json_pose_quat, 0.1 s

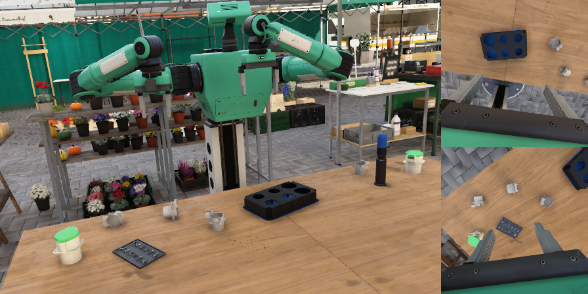R 470 -424 400, -1 0 -100, 34 94 0, 71. L 497 -65 443, 0 0 -100, 0 -100 0, 110. Base. Camera 1671 -598 600, -92 29 -27, 32 94 -7
{"right": {"position": [0.470, -0.424, 0.400], "rotation": [0.003, -0.174, -0.985, 0.000], "gripper": 0.071}, "left": {"position": [0.497, -0.065, 0.443], "rotation": [0.002, -1.000, 0.000, 0.000], "gripper": 0.110}, "base": [0.000, 0.000, 0.000]}

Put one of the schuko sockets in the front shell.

{"right": {"position": [0.487, -0.401, 0.358], "rotation": [0.001, -0.326, -0.945, 0.002]}}
